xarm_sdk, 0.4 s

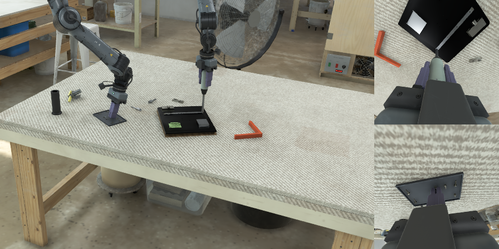R 278 -48 779, -1 -29 -96, 100 -3 0, 2. L 514 313 944, 0 1 -100, -100 0 0, 35. Base. Camera 1841 -1016 1663, -65 61 -45, 66 75 6
right.set_servo_cartesian([278.1, -48.3, 778.6, -179.9, 17.0, 88.5])
right.set_gripper_position(14)
left.set_servo_cartesian([513.9, 312.5, 944.2, -179.8, 0.6, -90.0])
left.set_gripper_position(315)
base.move(0.0, 0.0, 0.0)

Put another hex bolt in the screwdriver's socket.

right.set_servo_cartesian([277.1, -47.9, 782.6, -179.9, 17.0, 88.5])
right.set_gripper_position(0)
left.set_servo_cartesian([512.9, 312.6, 940.7, -179.8, 0.5, -90.1])
left.set_gripper_position(4)
